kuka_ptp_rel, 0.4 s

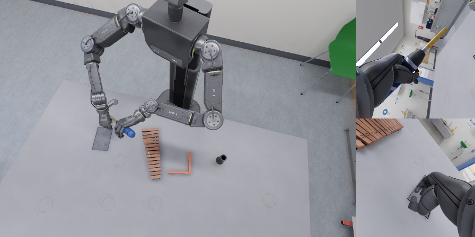R joints 51 42 -79 89 55 -40 15, 529 -144 50, -8 0 -100, 80 60 -7, 4, tips 15 27 90, 15 51 91, 5 36 62, -8 34 55, -18 33 50. L joints 57 36 -78 115 -9 -57 46, 574 32 266, 72 6 -69, -55 65 -53, 0, tips 14 -47 101, 18 -59 104, 4 -34 102, -10 -49 102, -24 -47 91. Torso joints 780. Base. Camera 698 381 1137, -36 -17 -92, -53 85 5

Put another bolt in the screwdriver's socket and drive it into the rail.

R: PTP_REL {A1 -0.01, A2 0.02, A3 -0.15, A4 0.05, A5 -0.25, A6 -0.12, A7 -0.56}
R: GRIP(4.1)
L: PTP_REL {A1 -0.23, A2 -0.53, A3 0.55, A4 0.18, A5 -0.01, A6 -0.68, A7 0.42}
L: SET_middle({middle_x 0.3, middle_y -0.4, middle_z 1.2})
L: SET_little({little_x 0.9, little_y -0.3, little_z 0.0})
